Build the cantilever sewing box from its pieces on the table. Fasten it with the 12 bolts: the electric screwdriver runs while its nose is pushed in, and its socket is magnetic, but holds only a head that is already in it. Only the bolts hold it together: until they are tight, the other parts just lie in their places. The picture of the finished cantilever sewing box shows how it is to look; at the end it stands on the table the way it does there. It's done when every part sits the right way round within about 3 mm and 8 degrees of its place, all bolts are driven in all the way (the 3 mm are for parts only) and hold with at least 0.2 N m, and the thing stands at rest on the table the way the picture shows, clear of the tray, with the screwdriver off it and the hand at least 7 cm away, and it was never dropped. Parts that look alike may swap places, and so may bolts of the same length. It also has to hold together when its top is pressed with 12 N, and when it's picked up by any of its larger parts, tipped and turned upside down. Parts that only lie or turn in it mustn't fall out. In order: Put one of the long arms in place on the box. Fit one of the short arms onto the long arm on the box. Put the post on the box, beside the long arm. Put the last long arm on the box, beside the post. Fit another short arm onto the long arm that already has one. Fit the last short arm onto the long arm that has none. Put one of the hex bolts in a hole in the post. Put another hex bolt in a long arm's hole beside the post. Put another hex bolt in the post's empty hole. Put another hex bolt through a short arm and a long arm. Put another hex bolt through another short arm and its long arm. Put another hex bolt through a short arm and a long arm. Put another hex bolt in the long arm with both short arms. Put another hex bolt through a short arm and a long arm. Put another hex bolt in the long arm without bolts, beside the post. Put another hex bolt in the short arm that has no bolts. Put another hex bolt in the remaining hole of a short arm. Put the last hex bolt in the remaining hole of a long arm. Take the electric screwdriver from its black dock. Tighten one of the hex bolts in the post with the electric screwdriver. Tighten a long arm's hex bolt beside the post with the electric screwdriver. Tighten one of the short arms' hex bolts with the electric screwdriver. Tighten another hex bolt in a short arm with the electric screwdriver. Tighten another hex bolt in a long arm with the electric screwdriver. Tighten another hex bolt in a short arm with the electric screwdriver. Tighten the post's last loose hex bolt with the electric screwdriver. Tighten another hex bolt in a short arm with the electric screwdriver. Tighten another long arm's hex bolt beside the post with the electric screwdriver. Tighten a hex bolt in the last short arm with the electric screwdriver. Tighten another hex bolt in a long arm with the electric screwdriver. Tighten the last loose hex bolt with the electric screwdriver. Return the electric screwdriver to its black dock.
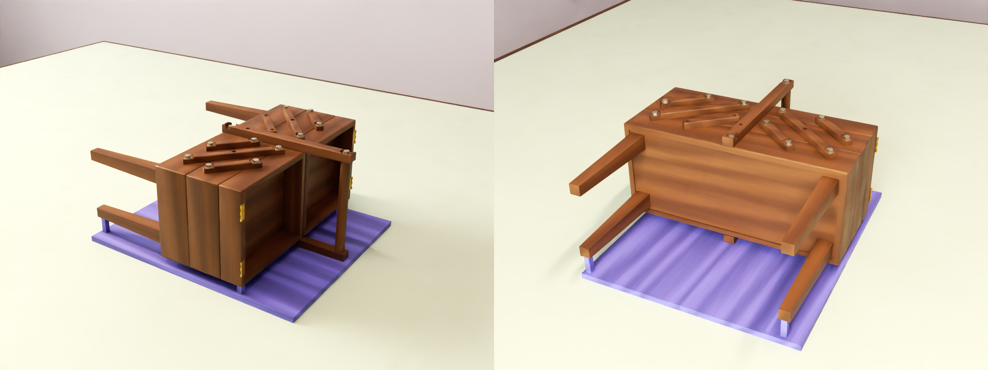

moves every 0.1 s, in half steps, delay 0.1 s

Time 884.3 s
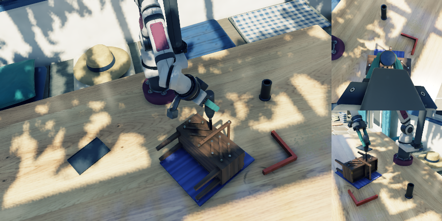C548 R515681409542584533561501421032

hold
R500506500
hold
hold
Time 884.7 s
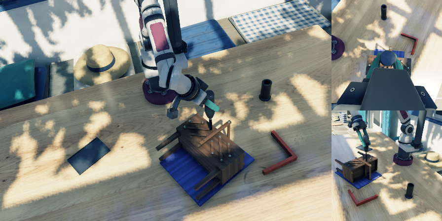C548 R515681409542584533561501421032

hold
hold
hold
R500506500
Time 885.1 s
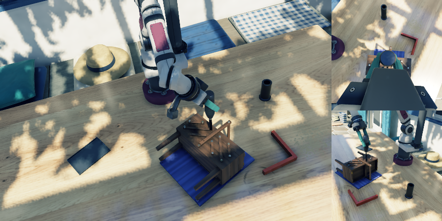C548 R515681409542584533561501421032

hold
hold
hold
hold
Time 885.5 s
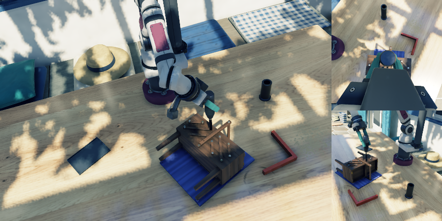C548 R515681409542584533561501421032

hold
hold
R500506500
hold
